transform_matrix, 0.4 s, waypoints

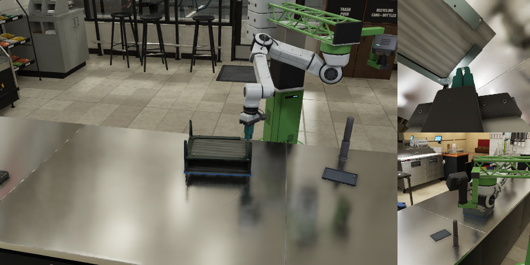R 417 -477 144, 3 -3 -100, -44 90 -4, 6. Base. Camera 1852 -1168 965, -85 26 -45, 30 95 -1
matrix: -0.897 -0.441 0.026 0.417 -0.442 0.897 -0.035 -0.477 -0.008 -0.043 -0.999 0.144; gripper: 0.006
base: 0.000 0.000 0.000

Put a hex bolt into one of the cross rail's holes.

matrix: -0.965 -0.042 -0.258 0.329 -0.028 0.998 -0.058 -0.571 0.260 -0.048 -0.964 0.136; gripper: 0.000
